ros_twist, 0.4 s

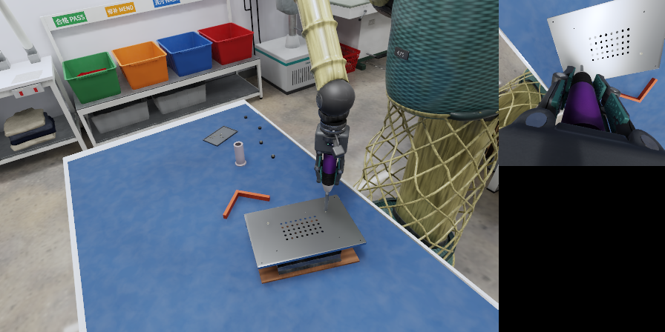R 579 222 242, 1 0 -100, 80 -60 0, 34. Base. Camera 970 819 831, -21 -76 -61, -94 33 -9

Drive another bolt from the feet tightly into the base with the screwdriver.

twist: {linear: {x: 0.006, y: 0.000, z: 0.000}, angular: {x: 0.00, y: 0.00, z: 0.00}}
gripper: {position: 0.025}
cmd_vel: {linear: {x: 0.000, y: 0.000}, angular: {z: 0.000}}
